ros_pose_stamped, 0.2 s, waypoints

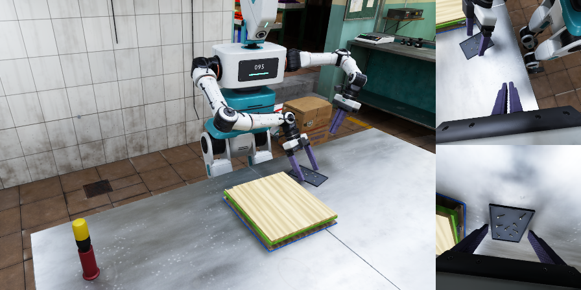R 461 112 777, 53 22 -82, -38 92 0, 111. L 329 331 889, 0 -34 -94, -100 0 0, 6. Base. Camera 1407 -735 1555, -81 35 -47, 39 92 2
right_pose: {position: {x: 0.4608, y: 0.1115, z: 0.7770}, orientation: {x: -0.185, y: 0.935, z: 0.061, w: 0.297}}
right_gripper: {position: 0.1115}
left_pose: {position: {x: 0.3289, y: 0.3312, z: 0.8889}, orientation: {x: 0.696, y: -0.697, z: 0.122, w: 0.122}}
left_gripper: {position: 0.0060}
base: {forward: 0.0000, left: 0.0000, turn_left: 0.000}

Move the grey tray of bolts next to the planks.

right_pose: {position: {x: 0.4616, y: 0.1080, z: 0.7880}, orientation: {x: -0.184, y: 0.936, z: 0.060, w: 0.295}}
right_gripper: {position: 0.1116}
left_pose: {position: {x: 0.3291, y: 0.3311, z: 0.8892}, orientation: {x: 0.696, y: -0.697, z: 0.122, w: 0.122}}
left_gripper: {position: 0.0080}
base: {forward: 0.0001, left: -0.0001, turn_left: 0.000}
